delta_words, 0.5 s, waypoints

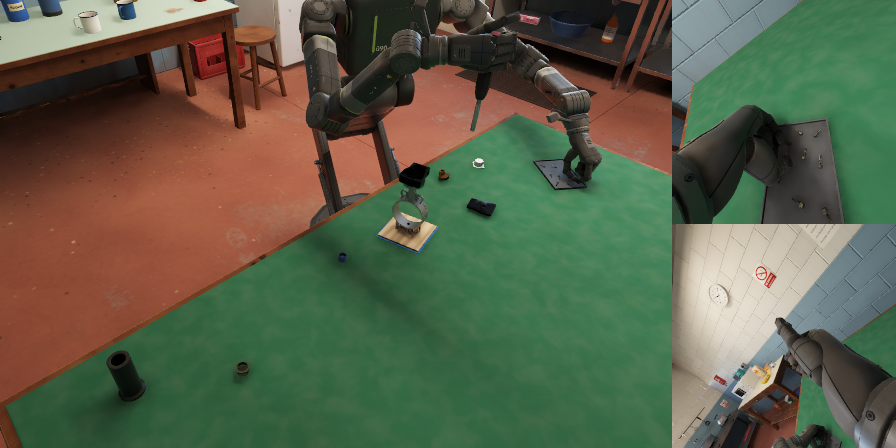R 369 364 1056, 89 -8 46, 45 -10 -89, 0, tips 65 95 80, 22 50 78, 5 46 75, -12 45 74, -29 50 76. L 691 836 1196, -15 98 -11, -50 2 87, 0, tips 18 -41 106, 19 -53 106, 6 -44 64, -10 -42 58, -21 -41 52. Base. Camera 835, 0 64 77, 100 0 0

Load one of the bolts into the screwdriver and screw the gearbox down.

R up 1 tipaway 0 open 1t499500500i500500498m500501498r500500499l500501500 L up 13 away 1 tipaway 0t500499499i500501500m500500501r500500501l501501501 B500500500
